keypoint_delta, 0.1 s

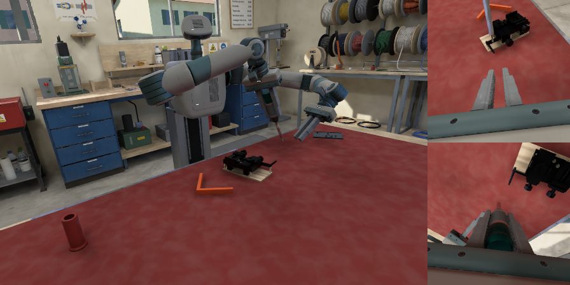R 214 239 927, 34 92 18, -82 20 54, 34. L 343 369 997, -70 63 -32, -44 -2 90, 17. Base. Camera 481, -2 35 94, 100 7 0

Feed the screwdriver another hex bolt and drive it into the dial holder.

R490498503459512523510499479 L531496543521526510524529512 B500500500
